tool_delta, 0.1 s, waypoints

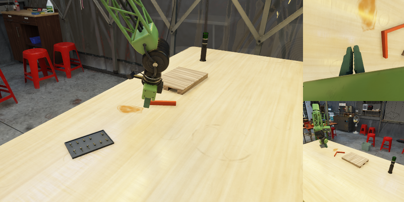R -19 436 805, -15 94 29, 9 -28 96, 6. Base. Camera 506, 0 45 89, 100 0 0

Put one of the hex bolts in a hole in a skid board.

R442543502510478468495 B500500500
